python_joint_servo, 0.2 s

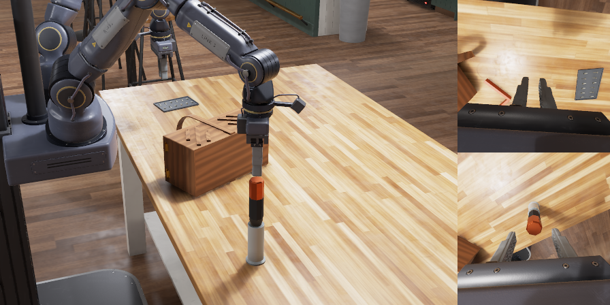R joints 14 35 -47 74 14 65 -33, 407 -574 1021, 0 0 -100, -40 -92 0, 62. L joints -19 25 -23 117 -16 39 10, 394 231 971, 1 0 -100, 0 100 0, 17. Torso joints 580. Base. Camera -80 -1768 1673, 30 85 -44, 94 -33 -1
right.servo_j([0.238, 0.608, -0.828, 1.284, 0.244, 1.136, -0.568])
right.gripper.move(0.062)
left.servo_j([-0.323, 0.432, -0.410, 2.050, -0.287, 0.689, 0.171])
left.gripper.move(0.017)
torso.move(0.580)
base.move(0.000, 0.000, 0.000)

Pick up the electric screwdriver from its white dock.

right.servo_j([0.229, 0.646, -0.869, 1.304, 0.300, 1.105, -0.388])
left.servo_j([-0.323, 0.433, -0.410, 2.051, -0.287, 0.687, 0.171])
